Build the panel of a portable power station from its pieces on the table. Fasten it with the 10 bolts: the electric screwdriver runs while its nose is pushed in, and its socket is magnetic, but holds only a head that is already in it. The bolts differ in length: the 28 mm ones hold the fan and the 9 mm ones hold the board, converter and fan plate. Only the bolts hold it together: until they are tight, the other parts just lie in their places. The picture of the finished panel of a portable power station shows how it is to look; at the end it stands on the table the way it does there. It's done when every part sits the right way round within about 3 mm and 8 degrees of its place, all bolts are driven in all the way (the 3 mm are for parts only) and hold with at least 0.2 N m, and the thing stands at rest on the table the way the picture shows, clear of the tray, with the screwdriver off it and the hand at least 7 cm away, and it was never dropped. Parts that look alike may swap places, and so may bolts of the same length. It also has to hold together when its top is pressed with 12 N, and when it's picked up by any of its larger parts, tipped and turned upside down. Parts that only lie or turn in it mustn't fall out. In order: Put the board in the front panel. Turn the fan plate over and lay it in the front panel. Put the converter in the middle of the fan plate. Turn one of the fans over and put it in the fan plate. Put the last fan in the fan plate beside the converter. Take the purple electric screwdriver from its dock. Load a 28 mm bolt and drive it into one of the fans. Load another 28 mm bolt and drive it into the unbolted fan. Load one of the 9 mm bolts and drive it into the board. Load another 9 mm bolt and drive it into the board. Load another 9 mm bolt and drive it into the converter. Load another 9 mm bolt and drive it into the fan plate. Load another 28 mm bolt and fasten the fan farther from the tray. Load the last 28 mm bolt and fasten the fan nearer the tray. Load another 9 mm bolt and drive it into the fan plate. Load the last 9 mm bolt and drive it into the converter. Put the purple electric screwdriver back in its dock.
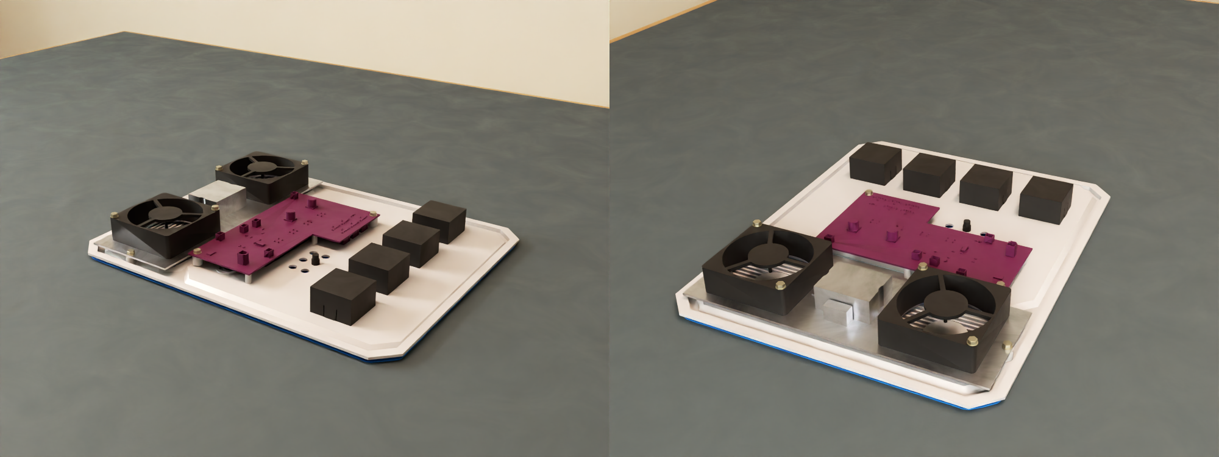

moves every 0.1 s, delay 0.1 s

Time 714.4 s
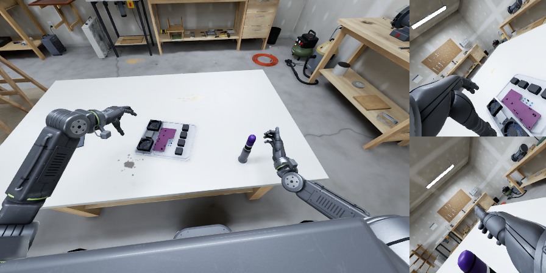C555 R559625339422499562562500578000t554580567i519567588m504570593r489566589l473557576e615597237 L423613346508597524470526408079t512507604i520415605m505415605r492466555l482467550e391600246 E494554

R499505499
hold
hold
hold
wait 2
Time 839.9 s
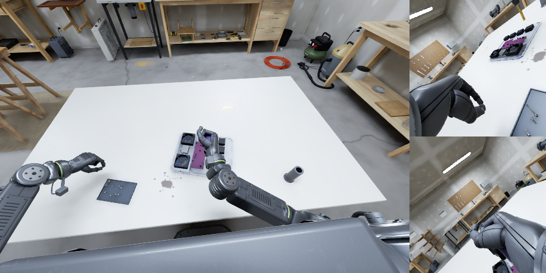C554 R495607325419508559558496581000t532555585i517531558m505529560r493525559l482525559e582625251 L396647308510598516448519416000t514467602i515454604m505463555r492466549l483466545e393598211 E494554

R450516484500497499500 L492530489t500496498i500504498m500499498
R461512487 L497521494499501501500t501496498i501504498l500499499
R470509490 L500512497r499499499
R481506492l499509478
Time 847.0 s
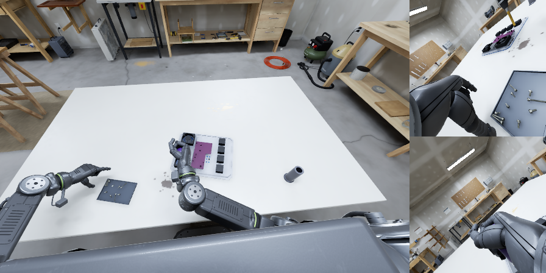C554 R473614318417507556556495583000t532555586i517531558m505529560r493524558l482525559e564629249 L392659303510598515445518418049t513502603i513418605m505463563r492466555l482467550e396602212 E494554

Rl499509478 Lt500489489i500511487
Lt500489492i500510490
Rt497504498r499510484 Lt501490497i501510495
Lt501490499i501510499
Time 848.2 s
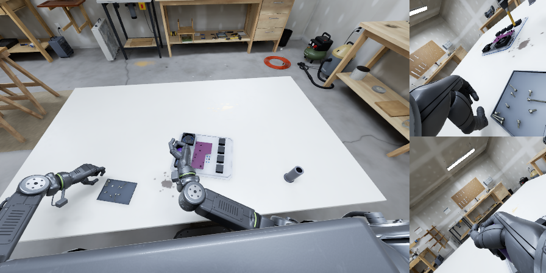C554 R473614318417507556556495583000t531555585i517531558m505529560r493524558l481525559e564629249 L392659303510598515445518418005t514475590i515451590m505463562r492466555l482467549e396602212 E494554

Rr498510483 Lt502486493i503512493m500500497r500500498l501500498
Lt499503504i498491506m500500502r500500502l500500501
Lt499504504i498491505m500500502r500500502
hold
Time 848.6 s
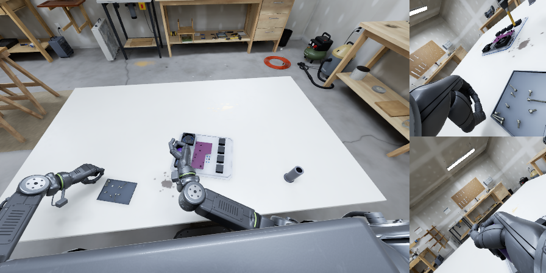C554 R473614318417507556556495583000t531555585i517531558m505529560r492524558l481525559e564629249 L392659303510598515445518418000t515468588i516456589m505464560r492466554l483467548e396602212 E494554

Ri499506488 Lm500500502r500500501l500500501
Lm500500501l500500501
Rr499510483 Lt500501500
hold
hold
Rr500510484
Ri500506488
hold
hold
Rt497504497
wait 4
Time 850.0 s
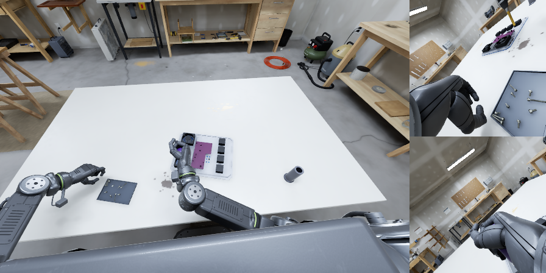C554 R473614318417507556556495583000t531555585i517531558m505529560r493524558l482525559e564629249 L392659303510598515445518418003t514472590i515449592m505464562r492466555l482467550e396602212 E494554

Rt498503499
hold
hold
hold
Rr499510483
Rt497503499l500510478
hold
hold
hold
hold
hold
hold
Rl499509478
hold
hold
hold
hold
hold
Rr498510484
hold
hold
hold
hold
hold
Rr499510483
hold
hold
Rr500510484
hold
hold
hold
hold
hold
Rm499509484
hold
hold
hold
hold
Rr499510484
Rm500509484
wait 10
Rr498510483
hold
hold
hold
hold
Rr499510484l500510478
hold
hold
hold
hold
Rr500510484
hold
Rl499509478
hold
Rm500509484
hold
hold
hold
hold
Rr499510484
hold
Ri499506488
hold
hold
hold
hold
hold
hold
hold
Rr498510484
hold
hold
Ri500506488
hold
Rr499510484
hold
hold
Rt496503498 L501498499
Rr500510484 L500493497499497499500
Rt497503498 L499489494497493498500
L498492490495488496500
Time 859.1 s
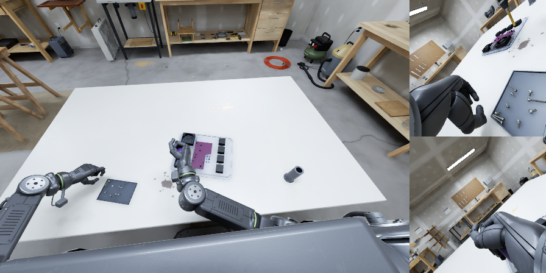C554 R473614318417507556556495583000t531555585i517531558m505529560r492524558l481525559e564629249 L392659303510598514446517418003t514472590i515449592m505464562r492466555l482467550e396601211 E494554

L497498487494483495500
L497505486493480494500
L497508485492478493500
L497510484491477493500
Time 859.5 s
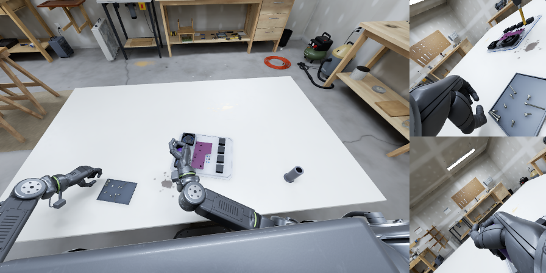C554 R473614318417507556556495583000t531555585i517531558m505529560r493524558l481525559e564629249 L390657300513599510460515410003t514472590i515449592m505464562r492466555l482467550e396599207 E494554

Rt498503499 L497510484491477493500
L496510484491477493500
Rr499510484 L496512484492478493500
L497517486493481494500
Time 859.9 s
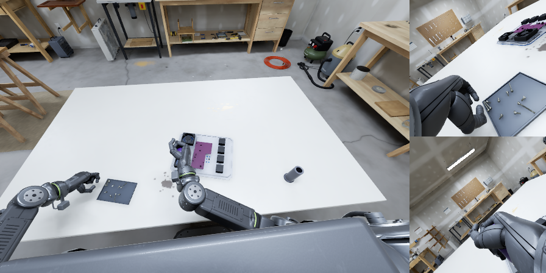C554 R473614318417507556556495583000t531555585i517531558m505529560r493524558l481525559e564629249 L389661295519598505484508402003t514472590i515449592m505464562r492466555l482467550e397599203 E494554

Rl500510478 L498522488494485496500
L499524492496490497500
L500522495
L500515498
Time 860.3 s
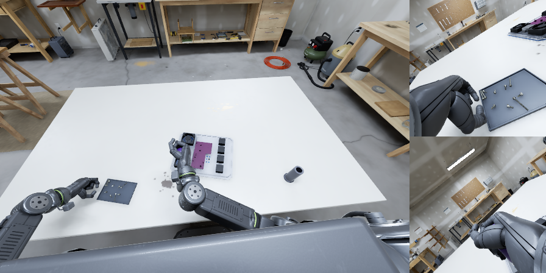C554 R473614318417507556556495583000t531555585i517531558m505529560r493524558l482525559e564629249 L389667291524597502502501400003t514472590i515449592m505464562r492466555l482467550e399600201 E494554

L501508499
hold
hold
Rl499509478
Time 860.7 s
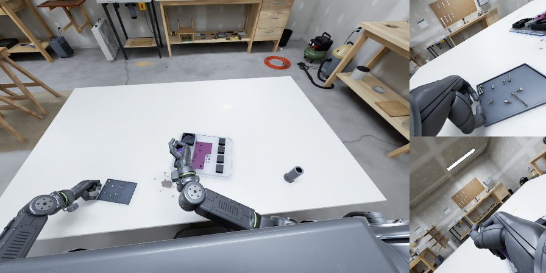C554 R473614318417507556556495583000t531555585i517531558m505529560r493524558l482525559e564629249 L388671291525597502504501400003t514472590i515449592m505464562r492466555l482467550e400602202 E494554

hold
hold
hold
hold
Rm499509484r498510484
hold
hold
hold
hold
Rm500509484r499510484
hold
hold
Rt497504498
Rr500510484
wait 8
Rr499510484
hold
Rt498504498
hold
hold
Rt496504498
Rm500509484
hold
Rt498504498
hold
hold
hold
L502500499
Rt498503498 L507503500
L512507500500501500500
L514508501500502500500
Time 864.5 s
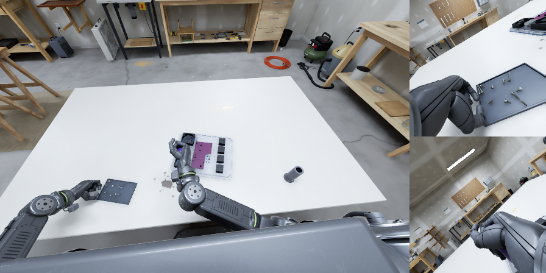C554 R473614318417507556556495583000t532555585i517531558m505529560r493524558l481525559e564629249 L389671291524597502504501400003t514472590i515449592m505464562r492466555l482467550e400602202 E494554

L512508501
L508507500
Rl500510478 L505506500
Rr498510484 L503505499
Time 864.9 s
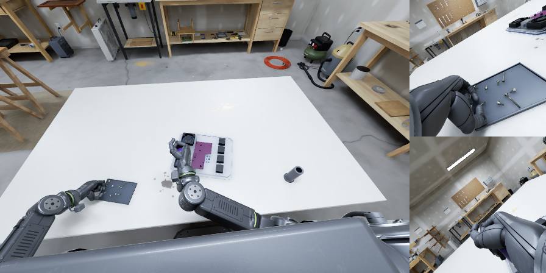C554 R473614318417507556556495583000t532555585i517531558m505529560r493524558l481525559e564629249 L392674292524597501502501400003t514472590i515449592m505464562r492466555l482467550e401604202 E494554

Rt497503499 L502504499
L501503499
hold
Rr499510484
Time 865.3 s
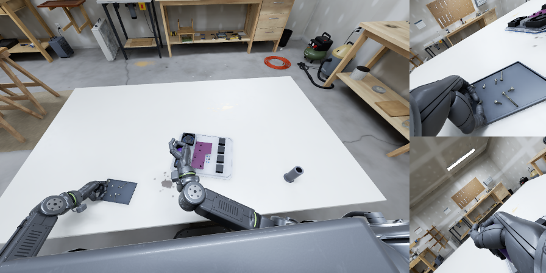C554 R473614318417507556556495583000t532555585i517531558m505529560r492524558l482525559e564629249 L393675292524597501502501400002t514472590i515450591m505464562r492466555l482467550e402605203 E494554

Li500498501
Rl499509478
Lt500500501
Li499497501
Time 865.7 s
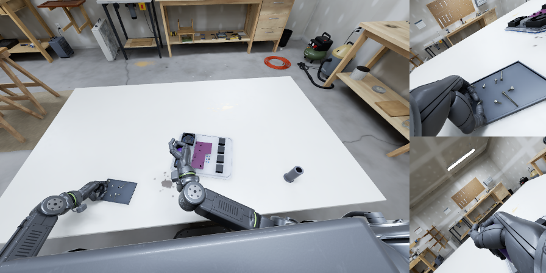C554 R473614318417507556556495583000t532555585i517531558m505529560r492524558l482525559e564629249 L393676292524597501502501400002t515472590i515450591m505464562r492466555l482467550e402605203 E494554

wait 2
Li499497501
Rr500510484 Lt500501501
Lt500500501i499498501
Lt500499500i500501500
Lt500496499i500503499m500500498r500500498l500500498
Ri499506489 L501500500m500500497
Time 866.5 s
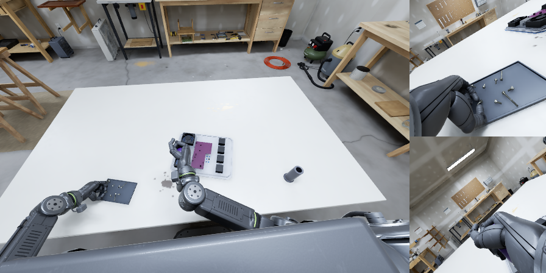C554 R473614318417507556556495583000t532555585i517531558m505529560r493524558l481525559e564629249 L392675292524597501502501400001t515471590i515450591m505464562r492466555l482467550e402605203 E494554

Lt500497499i500503499r500500497l501500498
Rr499510484 Lt500498499i500502499m500500497l501500498
L501500499i500502499m500500497r500500498
Lr500500498l500500498
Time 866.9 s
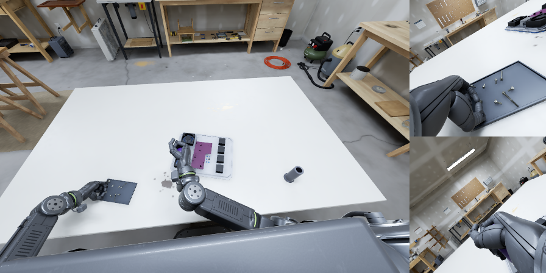C554 R473614318417507556556495583000t531555585i517531558m505529560r493524558l481525559e564629249 L393676292524597501502501400000t515468589i516454590m505464558r492466552l483467547e402605203 E494554

Lt500499500m500500498r500500498
L501500500t500499500i500501500m500499498r500500498l500499499
L501501500r500499498l500499499
Lt500499500
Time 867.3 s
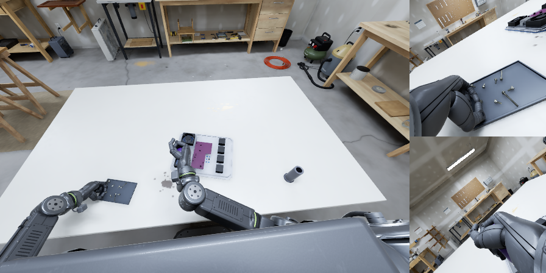C554 R473614318417507556556495583000t531555585i517531558m505529560r493524558l481525559e564629249 L393676292524597501502501400000t515467589i516455590m505463556r492466550l482467546e402605203 E494554

Li500501500l500499499
L501500499
Ri500506488
Lt500498500
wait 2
Li500502500
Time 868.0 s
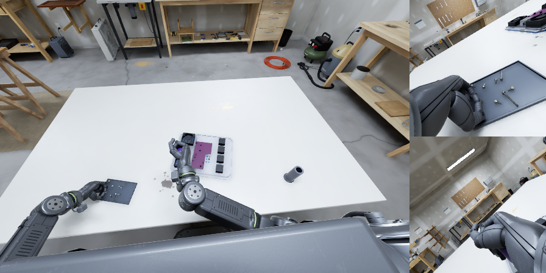C554 R473614318417507556556495583000t531555585i517531558m505529560r493524558l481525559e564629249 L393676292524597501502501400000t515466589i516455590m505463555r492465549l482466544e402605203 E494554

hold
Rr498510484
hold
hold
hold
Rr499510484
Rt497503499
hold
hold
hold
hold
Rr500510484
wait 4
Rm499509484
Rr499510484l500510478 Li500502499
hold
hold
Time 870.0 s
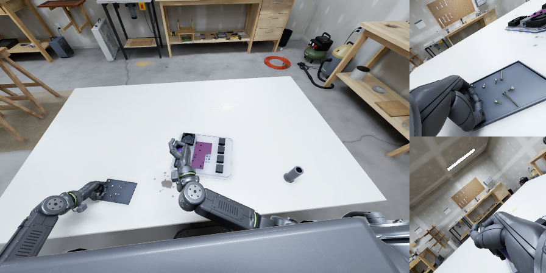C554 R473614318417507556556495583000t531555586i517531558m504529560r493524558l482525559e564629249 L393676292524597501502501400000t515467589i516455591m505463555r492465549l482466544e402605203 E494554

hold
Rt497503498
hold
hold
Rl499509478
hold
hold
hold
Rm500509484
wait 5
Rr498510484
R497499494502498498500
R490500487504495497500 L501499499
R483501478508491494500 L501498499
R478502471510487492500 L501496499
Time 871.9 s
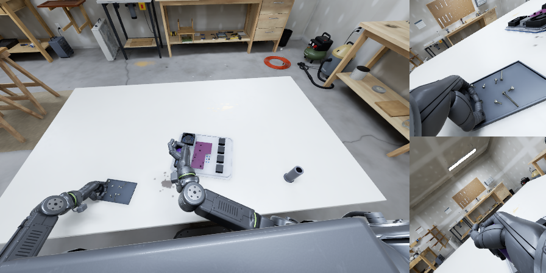C554 R472614317417507555554493584000t531555585i517531558m505529560r492524558l481525559e564629249 L393676292524597501502501400000t515467589i516455591m505463555r492465549l482466544e402605203 E494554

R475503466512484491500r499510484 L501493499
R474504462514483490500 L501490499
R474506460515482490500 L502486500500501501500
R475508459515482490500 L504482501500503501500
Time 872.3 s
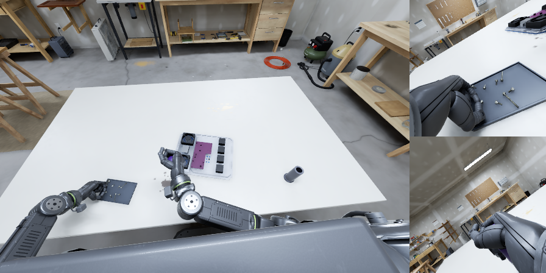C554 R465615307410508543541479589000t531555585i517531558m505529560r492524558l481525559e566629250 L393674291524597501502501400000t515466589i516455591m505463555r492465549l482466544e402604202 E494554

R477510458514482489500 L509482502500506502500
R479512458514482489500r500511484 L515484502500510503500
R481514458515482489500 L522487503501514505500
R482515458515482490500 L528490504502517507500
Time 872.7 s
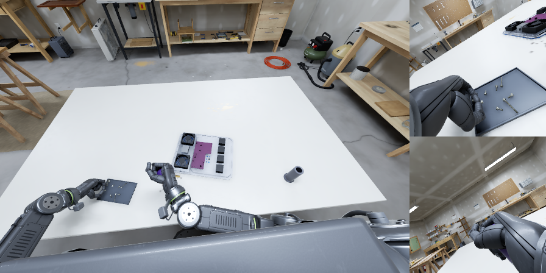C554 R457618294405513528521461590000t531555585i517531558m505529560r492524558l481525559e567628252 L395670292523597500497500400000t515466589i516455591m505463555r492465549l482466544e400602202 E494554

R484516459515482490500t498504499m500509485e504496514 L533491505503520508500
R486517459515482489500 L536493505503522509500
R488518460515482489500 L537493505503524509500
R490519460515482489500 L538493505503525509500
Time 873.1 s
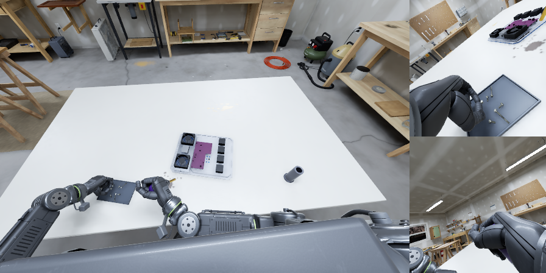C554 R451623282403519513501446584000t531555586i517531558m505529560r493524558l482525559e568627255 L403667294514599498478502403000t515466589i516455591m505463555r492465549l482466544e398600203 E494554

R492520462515482489500 L539494505502525508500i500503499
R494521463515482489500t497504497 L539494505501526506500
R496523464515482489500r498511484 L539497505499526503500
R497523466515482489500 L538499506496526499500t500497499
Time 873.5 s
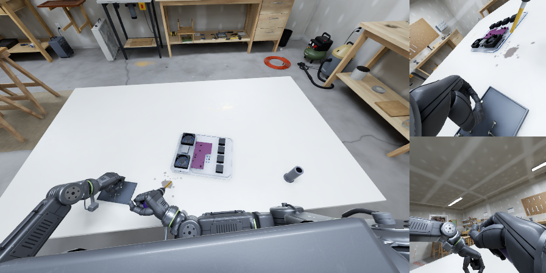C554 R448630269404529499480435573000t532555586i517532558m505529560r493524558l482525559e568627258 L414665296505600498453500412000t515467589i516455591m505463555r492465549l482466544e396600206 E494554

R499524467515482489500 L537501506493524495500
R501525469515482489500r499511485 L535503507491523493500
R503526470515482489500 L534504507489523492500
R505526472515482489500 L534505507489523491500
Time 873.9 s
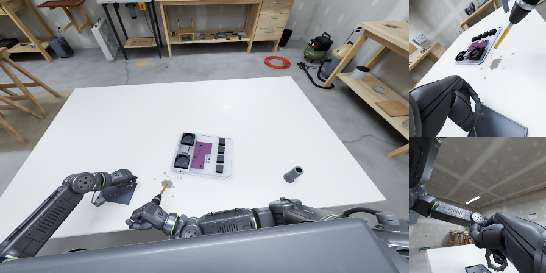C554 R447637259409540487460428557000t531555585i517531558m505529560r493524557l482525559e568625262 L426666297506599491431497427000t515466590i516455591m505463555r492465549l482466544e396602215 E494554

R507526474515482489500e498491522 L534505507488523490500
R508526476515482489500 L534505507488522490500e514513546
R509525479516482489500l500510478 L532507507489521491500e512508547
R510526480516482489500t497503499 L530509507490519492500e511504546
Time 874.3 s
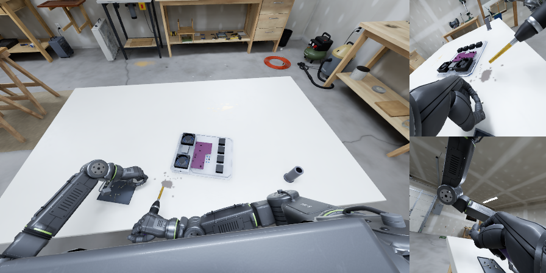C554 R449646250417552478444426537000t531555585i517532558m505529560r493524557l482525559e568623268 L436668299511597477416497446000t515466590i516455591m505463555r492465549l482466544e399607228 E494554

R511525483516482489500 L524513505492516494500i501503498e510502540
R512526484515482489500 L518517503494512496500e509501532
R508528489514483490500 L511517501
R501533495513484490500 L506514500498504499500e504499515
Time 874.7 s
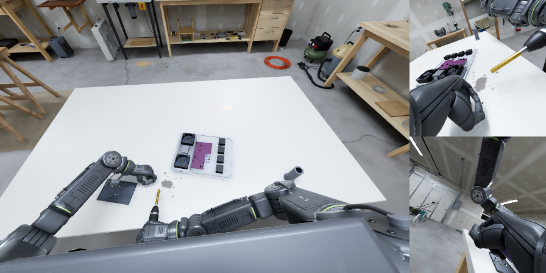C554 R452654244428564473431429513000t531555585i517532558m505529560r493524557l482525559e567621274 L444672301513593465407499463000t515466590i516455591m505463555r492465549l482466544e402608241 E494554

R493534503510488493500 L503510500
R486532509507492495500 L501508500e499496508
R486525512r498511486l499509478 L501506500
R489517513
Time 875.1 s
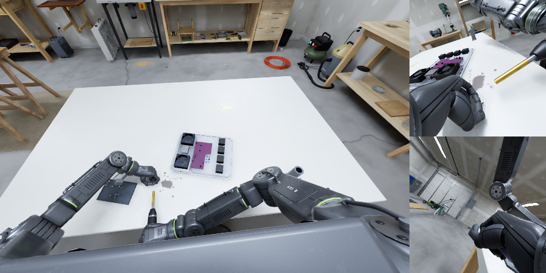C554 R451665243438572471425434495000t531555585i517532558m505529560r493524557l482525559e556615283 L445676301513592463406500466000t515466590i516455591m505463555r492465549l482466544e403608245 E494554

R493510511
R496507509
R498504507
hold
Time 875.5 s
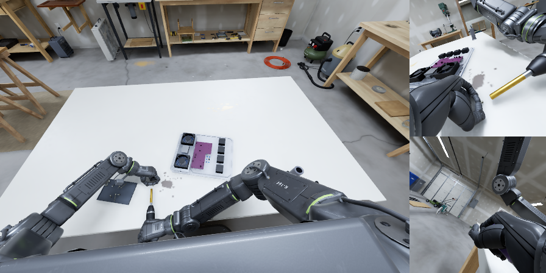C554 R448670247439573471425435493000t531555585i517532558m505529560r492524557l482524558e549613286 L445676301513592463406500466000t515466589i516455591m505463555r492465549l482466544e403608246 E494554

hold
R501500500502500500500
hold
Rr499511486
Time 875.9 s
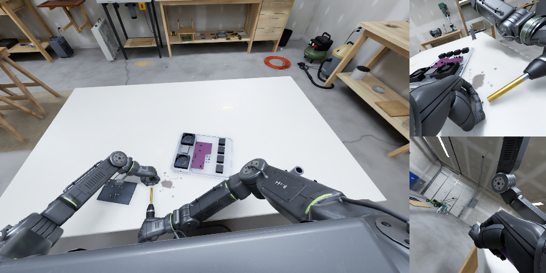C554 R447670248439574471425435493000t531555585i517532558m505529560r492524557l482524558e548612286 L445676301513592463406500466000t515466589i516455591m505463555r492465549l482466544e403608245 E494554

hold
hold
Rm499509485
Rt498503498
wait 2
Rr499511487
Lt501497500
L501501499
hold
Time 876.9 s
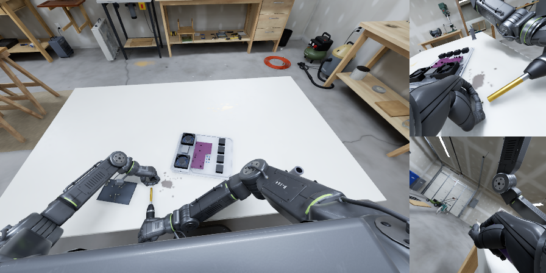C554 R447670248439574472425435493000t531555585i517532558m504529560r493524558l482524558e548612286 L445676301513592463406500466000t515466589i516455591m505463555r492465549l482466544e403607245 E494554

hold
Lt500497499
Rt497502499 L501502498
hold
hold
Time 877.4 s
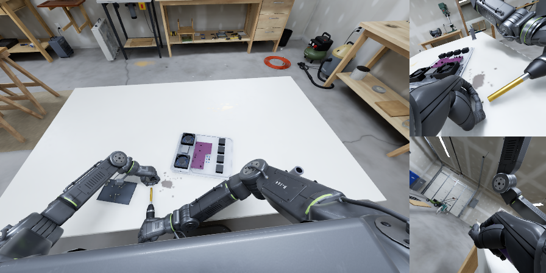C554 R447670248439574472425435493000t531555585i517532558m504529560r493524558l482524558e548612286 L445676301513592463406500466000t515466590i516455591m505463555r492465549l482466544e403608246 E494554

Rr498511486
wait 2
Le505505497
Rt498503499
Rm500509484
